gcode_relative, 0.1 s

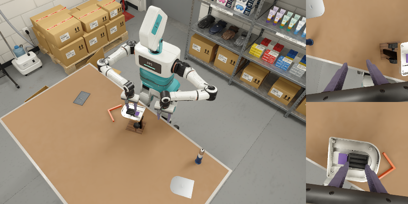R 428 16 213, 0 0 -100, 25 -97 0, 53. L 400 287 256, 0 0 -100, 25 -97 0, 62. Base. Camera 1198 712 1615, -52 -33 -79, -54 84 0

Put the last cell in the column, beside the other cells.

T1 G91 G1 X-0.4 Y-0.2 Z0.0 A0.1 B0.0 C0.3 S68.1
